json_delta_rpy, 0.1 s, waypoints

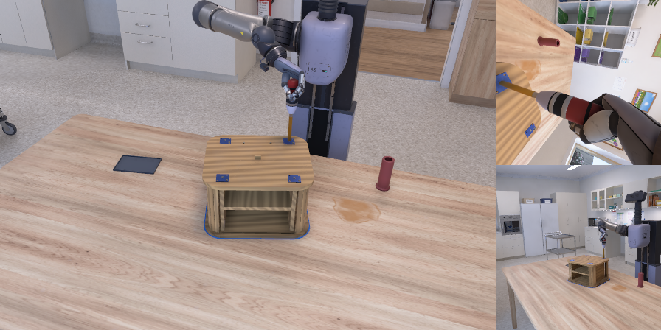R 479 -10 351, 72 14 -68, -18 98 1, 0, tips 13 40 101, 18 43 103, 6 41 103, -10 41 102. Base. Camera 1632 247 912, -79 -26 -56, -32 95 1

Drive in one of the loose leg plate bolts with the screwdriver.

{"arm": {"position": {"x": -0.4, "y": -0.3, "z": -8.2}, "rotation": {"roll": -0.6, "pitch": 0.0, "yaw": 0.0}, "thumb": {"thumb_x": 4.2, "thumb_y": 22.2, "thumb_z": -13.1}, "index": {"index_x": -2.0, "index_y": -24.7, "index_z": -16.0}, "middle": {"middle_x": -1.4, "middle_y": -7.3, "middle_z": -4.3}, "ring": {"ring_x": 0.0, "ring_y": 0.8, "ring_z": 0.0}}, "base": {"forward": 0.3, "left": -0.2, "turn_left": 0.0}}
